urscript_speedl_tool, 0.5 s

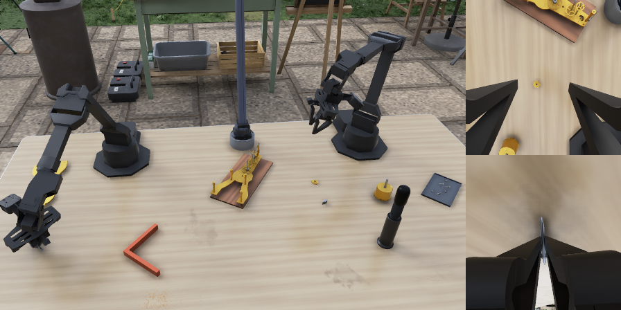R -574 900 756, -29 94 20, -55 1 -84, 3. L 269 693 1074, -26 97 -2, -1 1 100, 54. Camera 918, 0 60 80, 100 0 0

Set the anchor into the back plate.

speedl(in_tool([0.012, -0.008, -0.088, -0.02, 0.12, 0.11]), a=5) # right
rq_move(255) # right
speedl(in_tool([0.024, -0.026, -0.015, 0.07, 0.02, 0.03]), a=5) # left
rq_move(45) # left
